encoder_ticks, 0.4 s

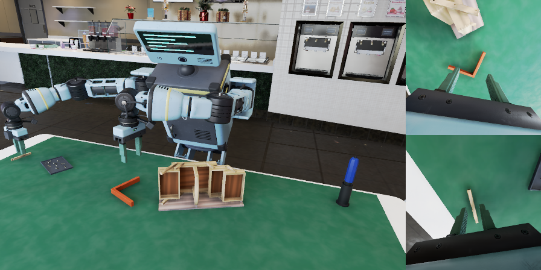R joints 118 75 -106 45 103 -76 -20, 425 -750 795, -1 0 -100, 20 98 -1, 29. L joints 127 0 -86 72 94 -95 -30, 527 -60 944, 1 0 -100, 98 -22 1, 61. Torso joints 355. Base. Camera 1278 437 1386, -89 -27 -38, -31 95 3
3386,2906,840,2562,3220,1184,1822,29,3489,2049,1065,2866,3121,969,1701,61,355,0,0,2048

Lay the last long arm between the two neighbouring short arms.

3331,2873,848,2503,3263,1212,1794,23,3489,2049,1065,2867,3121,970,1701,61,355,0,0,2048
